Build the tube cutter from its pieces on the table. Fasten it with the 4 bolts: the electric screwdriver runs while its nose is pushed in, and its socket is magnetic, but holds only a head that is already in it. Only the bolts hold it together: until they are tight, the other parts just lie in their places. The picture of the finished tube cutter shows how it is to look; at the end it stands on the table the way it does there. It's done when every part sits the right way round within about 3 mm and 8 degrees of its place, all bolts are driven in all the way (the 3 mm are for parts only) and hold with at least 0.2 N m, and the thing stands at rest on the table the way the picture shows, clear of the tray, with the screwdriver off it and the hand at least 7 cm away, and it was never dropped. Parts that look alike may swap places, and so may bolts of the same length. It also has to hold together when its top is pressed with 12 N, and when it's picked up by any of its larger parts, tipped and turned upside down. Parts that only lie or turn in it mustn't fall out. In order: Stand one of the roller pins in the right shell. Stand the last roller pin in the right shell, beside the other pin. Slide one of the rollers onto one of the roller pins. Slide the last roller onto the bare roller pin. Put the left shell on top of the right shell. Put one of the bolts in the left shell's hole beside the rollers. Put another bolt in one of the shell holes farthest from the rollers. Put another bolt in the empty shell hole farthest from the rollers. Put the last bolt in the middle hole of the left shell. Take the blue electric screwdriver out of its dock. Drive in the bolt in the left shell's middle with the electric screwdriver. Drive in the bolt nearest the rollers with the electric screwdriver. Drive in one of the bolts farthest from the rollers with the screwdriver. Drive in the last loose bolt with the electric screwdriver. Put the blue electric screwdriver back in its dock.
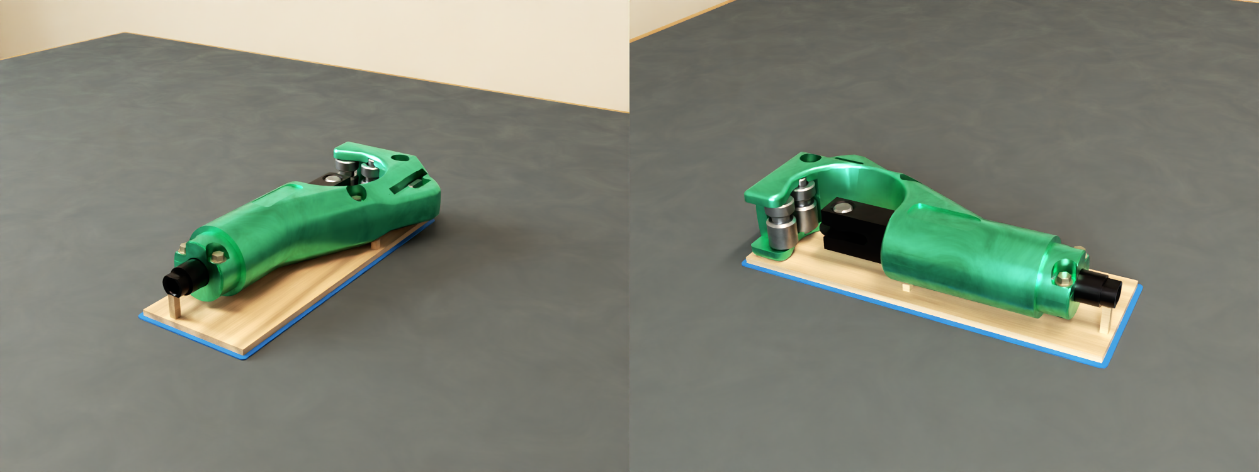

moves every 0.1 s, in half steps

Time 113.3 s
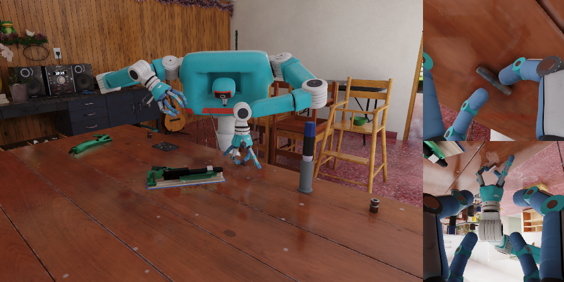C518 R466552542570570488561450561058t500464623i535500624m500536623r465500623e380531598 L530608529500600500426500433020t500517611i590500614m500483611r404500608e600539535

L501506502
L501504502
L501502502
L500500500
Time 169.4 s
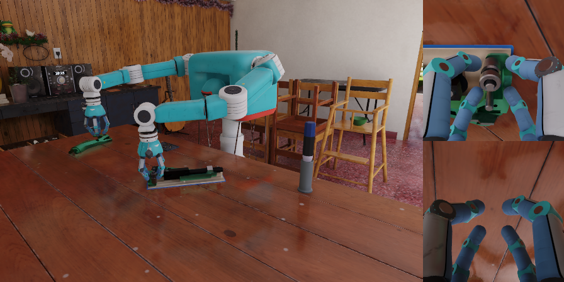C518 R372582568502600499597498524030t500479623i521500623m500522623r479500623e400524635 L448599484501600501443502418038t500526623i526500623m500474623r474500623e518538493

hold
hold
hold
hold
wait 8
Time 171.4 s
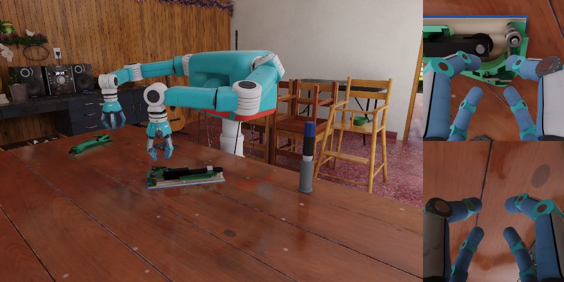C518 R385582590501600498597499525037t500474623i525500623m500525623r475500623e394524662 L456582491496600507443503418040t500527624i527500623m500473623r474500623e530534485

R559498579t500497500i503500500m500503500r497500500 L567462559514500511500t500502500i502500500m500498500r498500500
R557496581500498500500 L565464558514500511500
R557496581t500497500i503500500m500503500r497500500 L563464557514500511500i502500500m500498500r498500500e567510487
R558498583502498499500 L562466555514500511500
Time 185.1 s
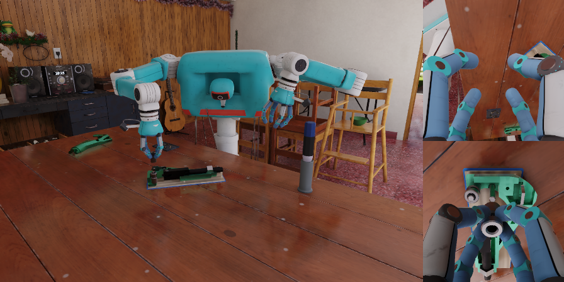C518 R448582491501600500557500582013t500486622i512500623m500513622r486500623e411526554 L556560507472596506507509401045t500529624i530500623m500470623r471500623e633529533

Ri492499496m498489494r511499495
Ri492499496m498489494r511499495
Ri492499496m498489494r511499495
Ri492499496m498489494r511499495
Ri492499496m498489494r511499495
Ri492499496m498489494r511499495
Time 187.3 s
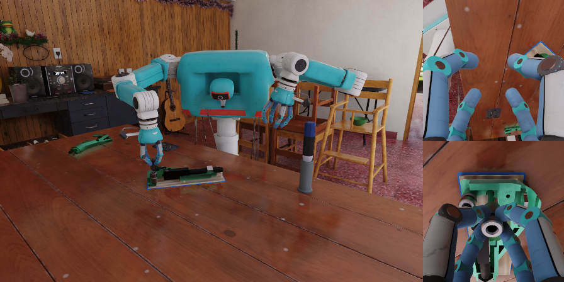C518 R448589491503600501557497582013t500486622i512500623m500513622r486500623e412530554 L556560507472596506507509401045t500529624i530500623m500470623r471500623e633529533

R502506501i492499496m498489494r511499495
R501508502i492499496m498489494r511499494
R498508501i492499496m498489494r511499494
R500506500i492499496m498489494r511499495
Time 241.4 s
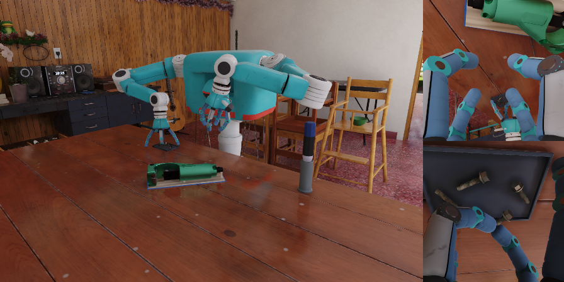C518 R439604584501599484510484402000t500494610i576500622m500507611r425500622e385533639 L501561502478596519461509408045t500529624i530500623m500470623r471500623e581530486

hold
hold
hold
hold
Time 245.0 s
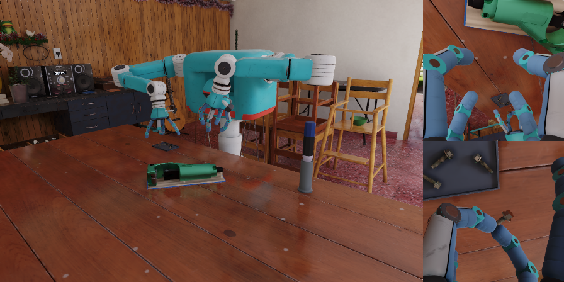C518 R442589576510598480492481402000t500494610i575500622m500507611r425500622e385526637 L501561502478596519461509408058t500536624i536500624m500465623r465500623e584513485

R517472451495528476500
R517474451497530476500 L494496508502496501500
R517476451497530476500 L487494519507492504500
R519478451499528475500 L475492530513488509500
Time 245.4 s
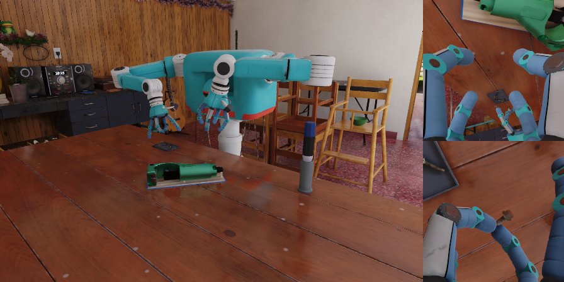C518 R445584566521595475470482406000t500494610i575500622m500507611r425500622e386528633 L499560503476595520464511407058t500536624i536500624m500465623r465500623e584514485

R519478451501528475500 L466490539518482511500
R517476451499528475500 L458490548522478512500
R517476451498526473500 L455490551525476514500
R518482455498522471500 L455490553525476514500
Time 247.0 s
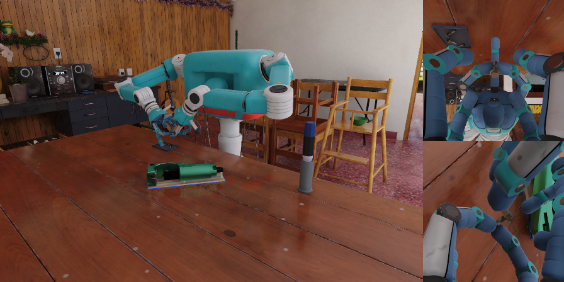C518 R454581546554571456438498422000t500494610i575500622m500507611r425500622e390542633 L460575543445570545494550414058t500536624i536500624m500464623r465500623e555538489

hold
hold
hold
hold
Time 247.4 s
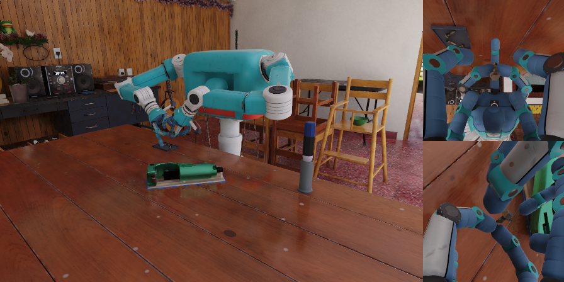C518 R454581546554571456438498422000t500494610i575500622m500507611r425500622e389542633 L459575543445570544494550414058t500536624i536500624m500464623r465500623e554539489

hold
hold
hold
hold
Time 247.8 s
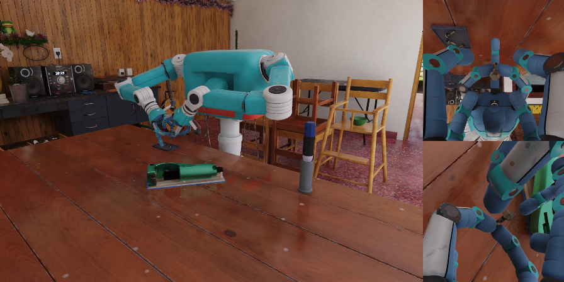C518 R454581546554571456438498422000t500494610i575500622m500507611r425500622e389542633 L459575543445570544494550414058t500536624i536500624m500464623r465500623e554539489

hold
hold
hold
hold
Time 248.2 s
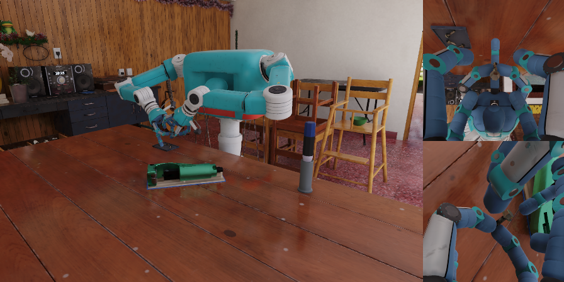C518 R454581546554571456438498422000t500494610i575500622m500507611r425500622e389542633 L459575543445570544494550414058t500536624i536500624m500464623r465500623e554539489

hold
L497500503
L491502505
L490504507
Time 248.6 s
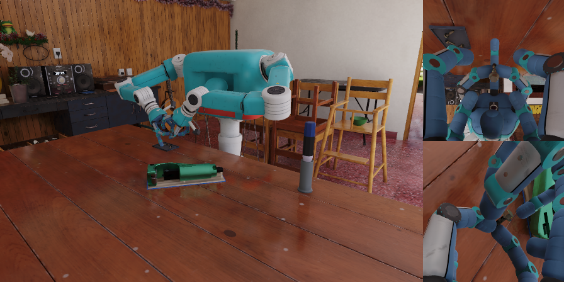C518 R454581546554571456438498422000t500494610i575500622m500507611r425500622e389542633 L458576544445570545494550414058t500536624i536500624m500464623r465500623e553539489

L492506507
L495504506
L499500504
L501498502
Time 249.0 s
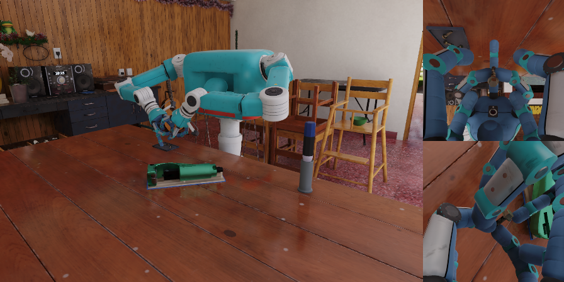C518 R454581546554571456438498422000t500494610i575500622m500507611r425500622e389542633 L457577545445570544494550414058t500536624i536500624m500464623r465500623e552540490

Lt500497500i498500500m500502500r502500500
Lt500494500i494500500m500505500r505500500
Lt500494500m500505500r505500500
Lt500494500i494500500m500505500r505500500
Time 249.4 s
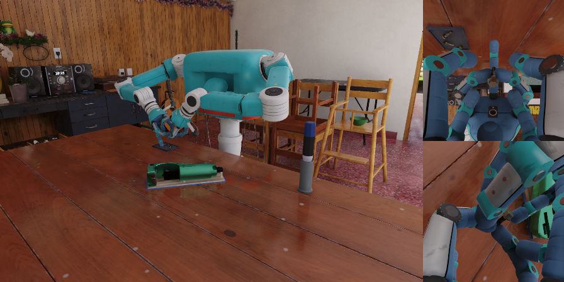C518 R454581546554571456438498422000t500494610i575500622m500507611r425500622e389542633 L457578545445570544494550414048t500530624i531500624m500469623r469500623e552540490

Lt500494500i494500500m500505500r505500500
Lt500494500i494500500m500505500r505500500
Lt500494500i494500500m500505500r505500500
Lt500494500i494500500m500505500r505500500
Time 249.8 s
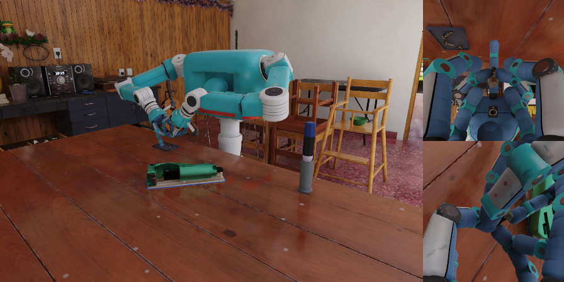C518 R454581546554571456438498422000t500494610i575500622m500507611r425500622e389542633 L457578545445570544494550414035t500522624i524500624m500474623r474500623e552540490

Lt500494500i494500500m500505500r505500500
Lt500494500i494500500m500505500r505500500
Lt500494500i494500500m500505500r506500500
Lt500494500i494500500m500505500r506500500
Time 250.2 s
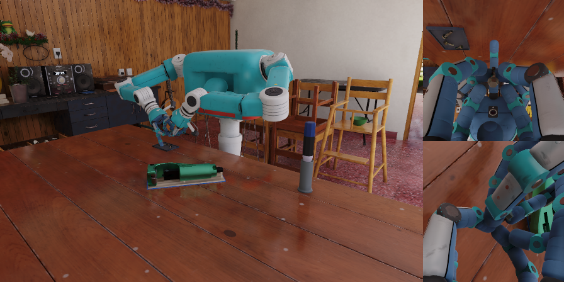C518 R454581546554571456438498422000t500494610i575500622m500507611r425500622e389542633 L457578545445570544494550414022t500515624i517500624m500480623r480500623e552540490

Lt500494500i494500500m500505500r506500500
Lt500494500i493500500m500505500r506500500
Lt500494500i493500500m500506500r506500500
Lt500495499i493500499m500506499r506500499
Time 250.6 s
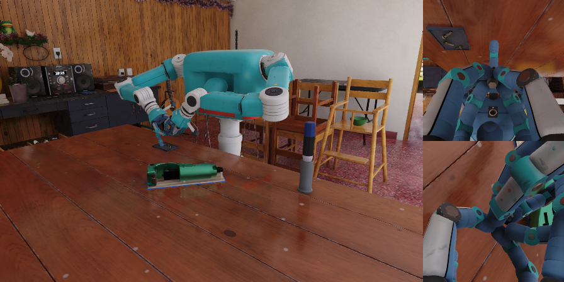C518 R454581546554571456438498422000t500494610i575500622m500507611r425500622e389542633 L457578545445570544494550414009t500509624i510500624m500486624r487500624e552540490

Lt500500499i493500499m500506500r506500500
Li498500499m500501500r506500500
Lt500494497i494500496m500505497r505500497
Li493500496
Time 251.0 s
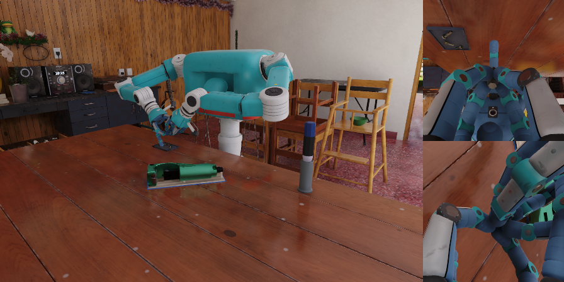C518 R454581546554571456438498422000t500494610i575500622m500507611r425500622e389542633 L457578545445570544494550414007t500508623i509500624m500488623r490500624e552540490

hold
Lr504500497
Lm500505498
Li496500498r505500498
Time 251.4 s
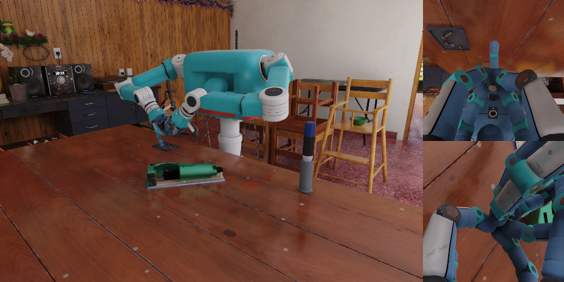C518 R454581546554571456438498422000t500494610i575500622m500507611r425500622e389542633 L457578545445570544494550414004t500506623i507500623m500488623r490500623e552540490

hold
Lt500497499
hold
Rm500494496
Rt500502498m500497498
Rt500499500m500501500
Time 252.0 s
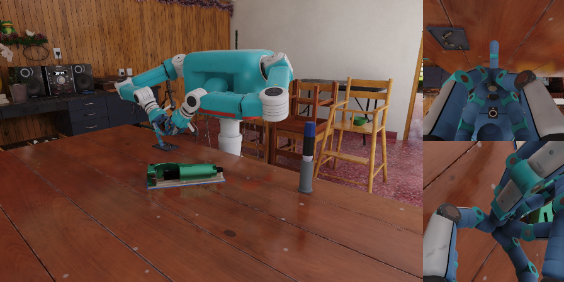C518 R454581546554571456438498422000t500494610i575500622m500507611r425500622e389542633 L457578545445570544494550414004t500506623i507500623m500489623r490500623e552540490

Rt500498500m500502500
Rt500497500m500503500
Rt500496500m500504500
Rt500496500m500504500
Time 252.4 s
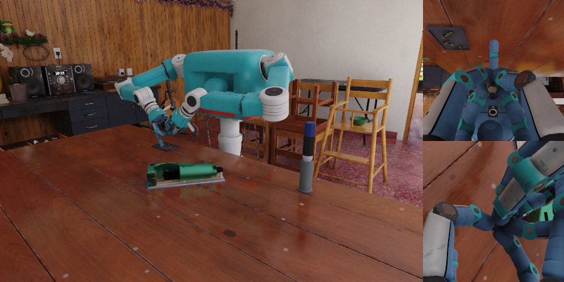C518 R454581546554571456438498422006t500491610i575500622m500510611r425500622e389542633 L457577545445570544494550414003t500506623i506500623m500490622r491500622e552540490

Ri509500495r491500496
Rt500498501i513500493m500502500r487500493
R499496504t500497501i514500492m500503500r486500491
R496498507i511500492r490500492
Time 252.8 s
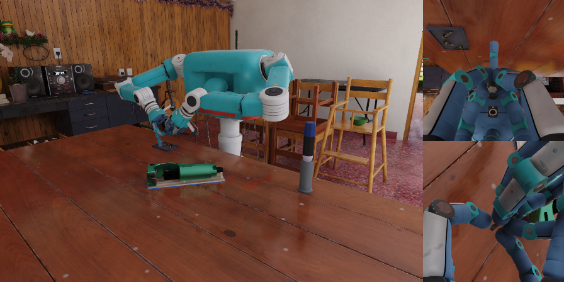C518 R454581547554571456438498422012t500487611i587500616m500513611r413500616e389542633 L457577545445570544494550414002t500506623i506500623m500490622r491500622e552540490

R489496512r492500494
R480490516i505500495r494500495
R472478525
R467468530r499500499
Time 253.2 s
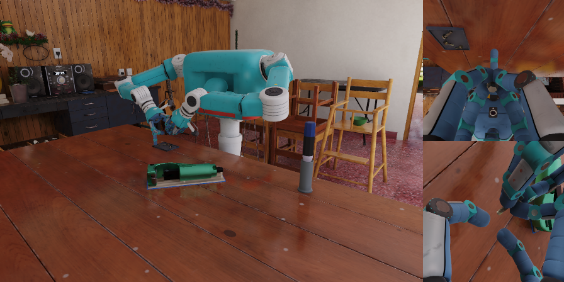C518 R449579550554571455438498422016t500486611i591500613m500515611r406500610e388540638 L457578545445570544494550414002t500506623i506500623m500490622r491500622e552540490

R469466530r497500497 L507488494
R475468522i505500496r497500497 L512480484498500499500
R476472526503498503500r497500497 L507480469492504494500i497501499
R476474538504496507500i502500498r497500497 L497488455484506488500
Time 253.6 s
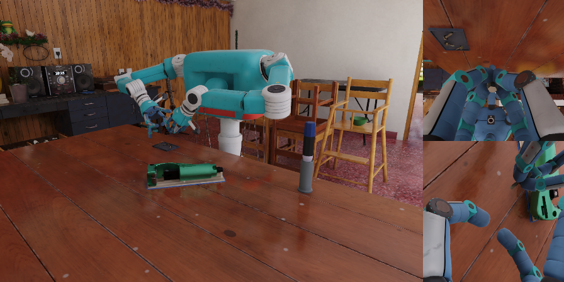C518 R443573556554572456438498421016t500486611i594500611m500515611r406500611e385534645 L458575541447573543494548412002t500506623i506500623m500490622r491500622e553537489

R481490547505494515500i502500498 L488494445477508484500
R489512549509490524500 L481502441474512483500
R498526549512488528500 L477506436473512481500
R502532549513486530500t500501500m500499500r497500498 L477506436473512479500r503501498
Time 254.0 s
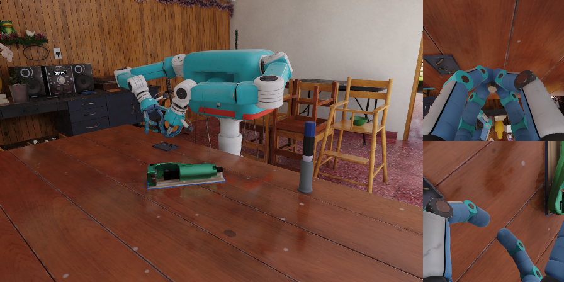C518 R440576566544583465444494417016t500486611i596500609m500515611r406500611e384529650 L455576527460586532493532406002t500506623i506500623m500490622r491500622e545529489

R502534549513486530500t500502499m500497499r498500498 L476504438475514478500r503501498
R502534549515486529500t500501500m500499500r498500498 L476504438475514478500r503501498
R502534549515486529500 L479506435475512478500t500497498i497501498
R501536552514484527500 L481508435475512478500i497501498
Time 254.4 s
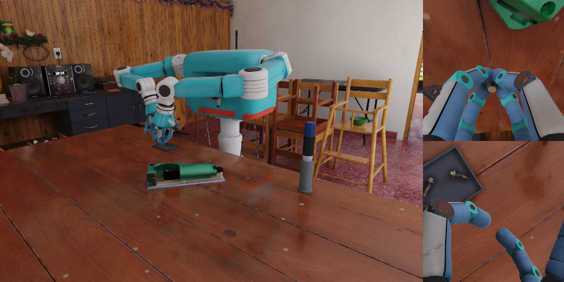C518 R440584577527594478455492411013t500487611i596500609m500513611r404500609e384528649 L450579512478596518487516402002t500505623i506500623m500490622r491500622e533523493

R501538554516484527500 L479506437477514478500r503501499
R501538552518484526500e500506477 L479506442479514477500r503501499
R502534549518484526500 L483512449482512480500r503501499
R503530545517486524500m500499500 L487520462485508486500i498501499
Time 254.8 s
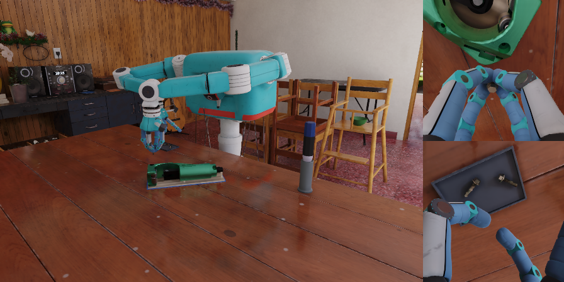C518 R439593589510599492468496405013t500487611i596500609m500513611r404500609e384530645 L446582499496600505478504403002t500505623i506500623m500490622r491500622e520520501

R502522537514488519500t500502499m500497499r501500501 L492522479490504493500i498501499
R502516527510492512500t500501500m500499500r499500500 L496526493
R502508514504496507500 L499518498
Rm500501501 L501506502500500500500
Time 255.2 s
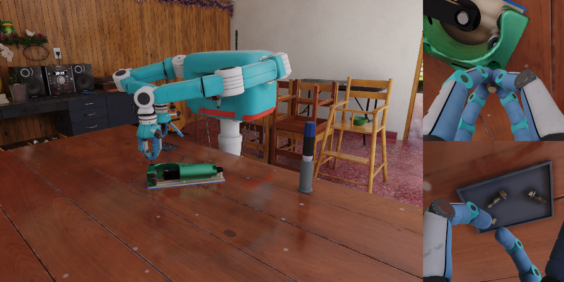C518 R439598595500600500475500403011t500488611i596500609m500512611r404500608e385533641 L445587496500600500476500403002t500505623i506500623m500490622r492500622e516523505

hold
hold
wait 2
Lt500497498
Lr502501499
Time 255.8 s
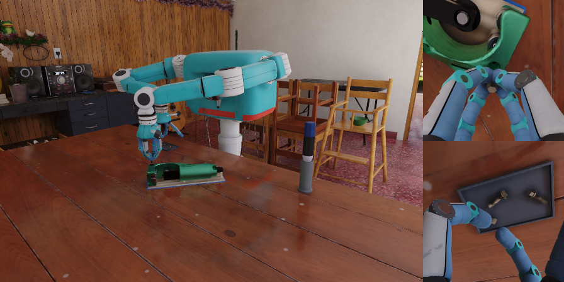C518 R439598595499600500475500403011t500488611i596500609m500512611r405500610e385533641 L445587496500600500476500403002t500505622i506500623m500490622r492500622e516523505

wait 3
Lt500496498
hold
Li496500498
hold
Lt500498499
Li496500498
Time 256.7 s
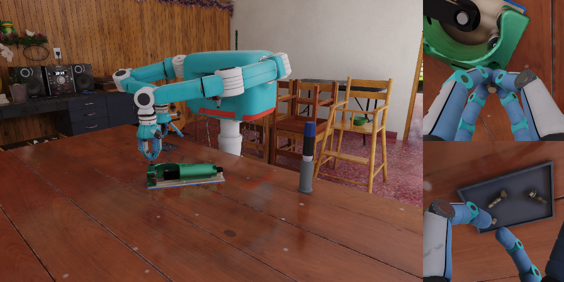C518 R439598595499600500475500403011t500488611i596500609m500512611r405500610e385533641 L445587496500600500476500403002t500505622i506500623m500490622r491500622e516523505

L502500499
L501506498
L501512498
L502514499
